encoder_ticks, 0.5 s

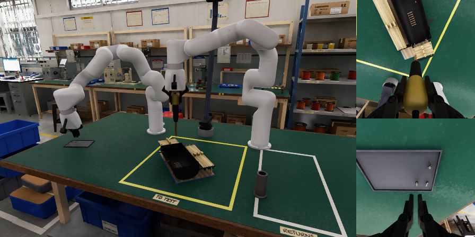R joints -26 25 -20 115 -6 49 -58, 383 -706 59, -25 -7 -97, 30 -95 -1, 8. L joints 25 -2 36 108 1 73 -100, 293 -82 291, 1 -1 -100, 34 -94 1, 34. Camera 1280 342 530, -88 -37 -30, -38 92 -2
1748,2335,1824,3351,1978,2609,1386,8,2327,2028,2454,3280,2056,2874,911,34

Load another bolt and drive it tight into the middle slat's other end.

1748,2340,1826,3353,1978,2599,1385,9,2327,2028,2454,3278,2057,2876,910,0
